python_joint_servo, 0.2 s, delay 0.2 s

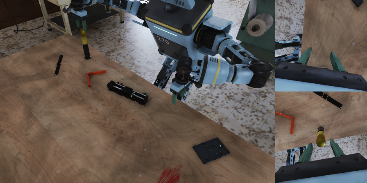R joints 152 85 -102 103 -83 109 18, 410 -518 246, 0 0 -100, 0 -100 0, 57. L joints 122 67 -91 130 90 -90 -28, 398 289 121, 0 1 -100, 100 0 0, 61. Torso joints 357. Base. Camera 1092 660 879, -53 -50 -68, -70 72 1
right.servo_j([2.661, 1.484, -1.786, 1.790, -1.448, 1.895, 0.323])
right.gripper.move(0.057)
left.servo_j([2.127, 1.173, -1.593, 2.264, 1.574, -1.565, -0.481])
left.gripper.move(0.061)
torso.move(0.357)
base.move(0.000, 0.000, 0.000)

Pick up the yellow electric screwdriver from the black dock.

right.servo_j([2.575, 1.529, -1.816, 1.846, -1.490, 1.786, 0.325])
